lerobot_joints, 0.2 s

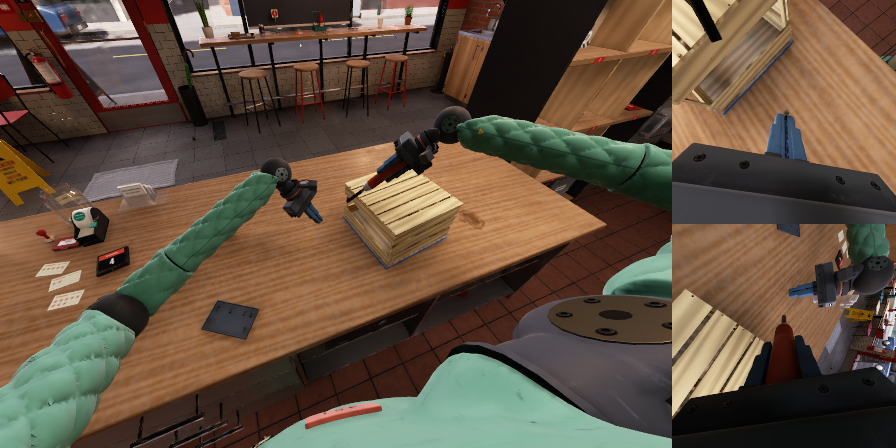R joints 39 83 -42 121 -72 53 -127, 647 -390 1103, 29 63 -72, 31 66 69, 30. L joints 52 14 -61 94 77 -86 105, 695 -185 943, -24 -48 -85, -63 74 -24, 2. Torso joints 761. Base. Head -21 46. Camera 138 -36 1521, 64 -25 -72, -36 -93 0
{"right_j1.pos": 39.3, "right_j2.pos": 83.1, "right_j3.pos": -42.0, "right_j4.pos": 121.3, "right_j5.pos": -71.5, "right_j6.pos": 53.4, "right_j7.pos": -127.5, "right_grip.pos": 28, "left_j1.pos": 51.9, "left_j2.pos": 14.0, "left_j3.pos": -60.6, "left_j4.pos": 94.3, "left_j5.pos": 77.0, "left_j6.pos": -86.2, "left_j7.pos": 104.5, "left_grip.pos": 2, "t1.pos": 761.5, "forward.pos": 0.0, "left.pos": 0.0, "turn_left.pos": 0.0, "pan.pos": -21.2, "tilt.pos": 45.9}

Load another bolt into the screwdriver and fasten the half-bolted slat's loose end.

{"right_j1.pos": 38.7, "right_j2.pos": 82.8, "right_j3.pos": -42.2, "right_j4.pos": 121.9, "right_j5.pos": -71.8, "right_j6.pos": 51.8, "right_j7.pos": -127.1, "right_grip.pos": 19, "left_j1.pos": 51.3, "left_j2.pos": 10.6, "left_j3.pos": -58.4, "left_j4.pos": 91.4, "left_j5.pos": 76.8, "left_j6.pos": -86.2, "left_j7.pos": 122.1, "left_grip.pos": 0, "t1.pos": 761.7, "forward.pos": 0.0, "left.pos": 0.0, "turn_left.pos": 0.0, "pan.pos": -21.2, "tilt.pos": 45.9}
